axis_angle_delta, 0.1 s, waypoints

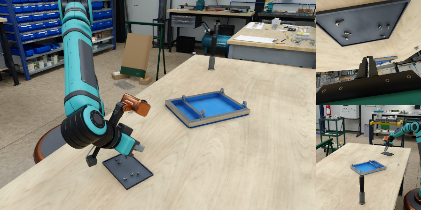R 555 -458 66, 32 69 -65, -90 43 1, 6. Base. Camera 812 -1023 518, -29 85 -44, 94 33 0

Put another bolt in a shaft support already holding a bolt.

position: 5.7 9.7 2.2; rotation: -0.65 0.21 0.73 19.2; gripper: 0.0
base: 0.0 0.0 0.0
